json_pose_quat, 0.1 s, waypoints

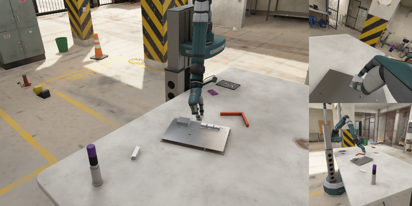R 357 -529 140, 35 -1 -94, 3 -100 2, 6, tips 15 31 124, 16 60 126, 7 44 65. Base. Camera 890 -1503 815, -57 67 -48, 78 63 -4
{"arm": {"position": [0.357, -0.529, 0.140], "rotation": [0.007, 0.984, 0.019, 0.179], "gripper": 0.006, "thumb": [0.015, 0.031, 0.124], "index": [0.016, 0.060, 0.126], "middle": [0.007, 0.044, 0.065]}, "base": [0.000, 0.000, 0.000]}

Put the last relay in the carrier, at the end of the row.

{"arm": {"position": [0.385, -0.495, 0.119], "rotation": [0.005, 0.983, 0.022, 0.180], "gripper": 0.000, "thumb": [0.016, 0.036, 0.122], "index": [0.016, 0.054, 0.123]}}
